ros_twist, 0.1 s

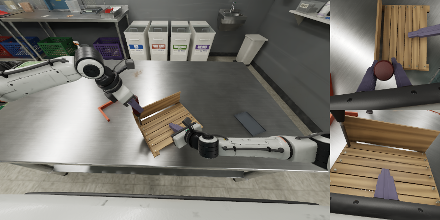R 456 -25 35, 66 43 -62, 55 -84 0, 0. L 473 139 163, 24 -25 -94, -72 -69 0, 37. Base. Head 2 51. Camera 145 2 550, 63 2 -77, 3 -100 0

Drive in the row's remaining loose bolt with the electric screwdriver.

right_twist: {linear: {x: 0.000, y: 0.000, z: 0.000}, angular: {x: 0.00, y: 0.00, z: 0.00}}
right_gripper: {position: 0.000}
left_twist: {linear: {x: 0.000, y: 0.000, z: 0.000}, angular: {x: 0.00, y: 0.00, z: 0.00}}
left_gripper: {position: 0.020}
cmd_vel: {linear: {x: 0.000, y: 0.000}, angular: {z: 0.00}}
head: {pan: 0.00, tilt: 0.00}
